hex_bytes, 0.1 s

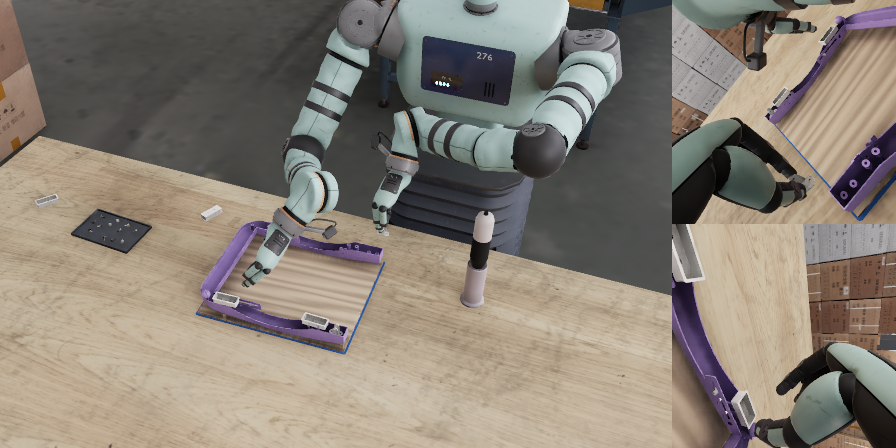R -155 1020 1064, -56 81 19, -32 0 -95, 18, tips 13 18 104, 13 60 105, 5 36 62. L 100 1012 1202, 0 100 0, 44 0 90, 0, tips 13 -31 105, 13 -49 106, 6 -37 55. Base. Camera 1132, 0 64 77, 100 -1 0

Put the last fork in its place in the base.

800800800800800800C8880080080080080080080080080085580F89E7F27FA79BFFF800800800800800800800800800800800800
